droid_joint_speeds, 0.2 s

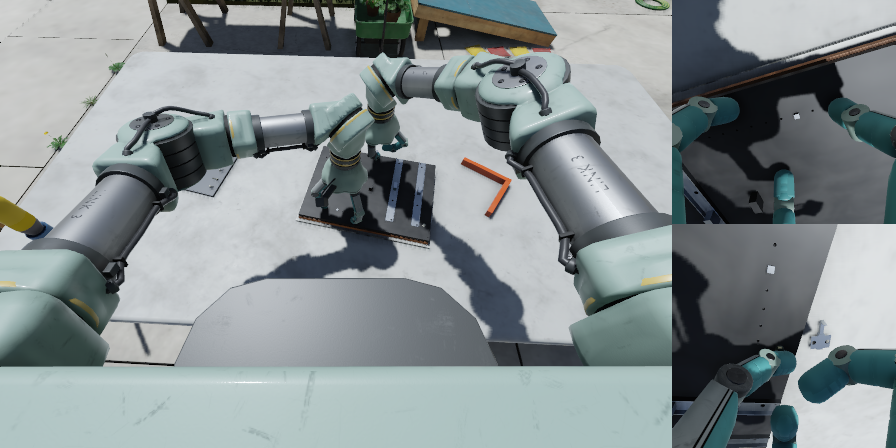R joints 87 6 -120 48 -101 73 -126, 659 -110 794, 14 -8 -99, 84 -51 16, 11, tips 0 2 145, 17 10 108, -17 10 109. L joints 73 8 -90 82 -138 102 132, 495 -19 799, 0 -1 -100, 1 100 -1, 76, tips 0 46 146, 40 -23 147, -40 -23 146. Torso joints 350. Base. Head 0 59. Camera 93 1 1369, 52 0 -85, 0 -100 0

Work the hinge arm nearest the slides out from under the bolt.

[-0.01, -0.01, 0.00, -0.02, 0.00, 0.00, -0.01, 0.92, 0.000, 0.000, 0.000, 0.000, 0.000, 0.000, 0.000, 0.000, 0.000, 0.00, 0.00, 0.00, 0.00, 0.00, 0.00, 0.00, 0.46, 0.000, 0.000, 0.000, 0.000, 0.000, 0.000, 0.000, 0.000, 0.000, 0.000, 0.000, 0.000, 0.00, 0.00, 0.00]
